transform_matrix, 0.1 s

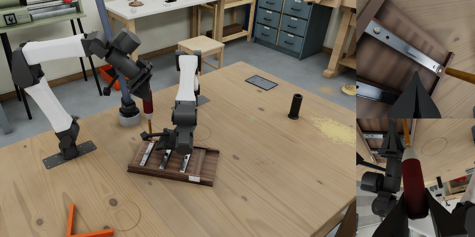R 228 -28 242, 38 60 -70, -85 53 0, 35. L 273 -30 34, -48 -13 -86, -80 47 38, 0. Camera 1027 -464 782, -67 47 -58, 59 81 -2
right matrix: -0.373 -0.847 0.379 0.228 -0.598 0.532 0.600 -0.028 -0.709 -0.003 -0.705 0.242; gripper: 0.035
left matrix: -0.352 -0.801 -0.484 0.273 -0.875 0.465 -0.132 -0.030 0.331 0.377 -0.865 0.034; gripper: 0.000

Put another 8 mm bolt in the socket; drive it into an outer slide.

right matrix: -0.371 -0.848 0.379 0.228 -0.598 0.530 0.601 -0.028 -0.711 -0.004 -0.704 0.242; gripper: 0.030
left matrix: -0.354 -0.801 -0.483 0.273 -0.875 0.466 -0.131 -0.030 0.331 0.377 -0.865 0.034
